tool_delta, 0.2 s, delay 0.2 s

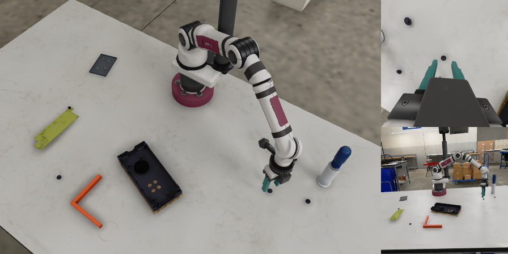R 262 1041 480, 0 100 1, -90 0 -43, 36. Camera 1086, 0 83 56, 100 0 0

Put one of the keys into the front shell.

R499500503513491523492
